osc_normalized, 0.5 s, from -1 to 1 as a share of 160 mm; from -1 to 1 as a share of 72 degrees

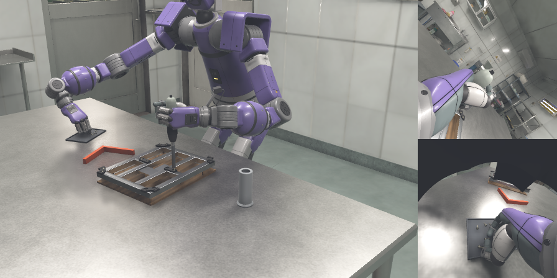R 500 -292 -1, -28 3 -96, 11 99 0, 1, tips 18 35 106, 18 59 108, 6 43 74, -10 41 66. L 575 248 234, 28 -96 5, -96 -29 -4, 0, tips 35 -64 103, 20 -38 67, 5 -38 66, -10 -34 61. Base. Camera 1412 1287 636, -67 -65 -35, -69 72 -1

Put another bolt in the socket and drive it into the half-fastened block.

[-0.001, -0.002, -0.003, 0.000, 0.000, 0.000, 1.00, 0.000, 0.024, -0.002, 0.007, -0.033, -0.001, 0.000, 0.000, 0.000, 0.000, 0.000, 0.000, 0.000, 0.001, -0.002, 0.000, 0.000, 0.000, 1.00, 0.000, 0.000, 0.000, -0.002, 0.000, -0.006, 0.000, 0.000, 0.000, 0.005, 0.001, 0.006, 0.000, 0.000, 0.000]
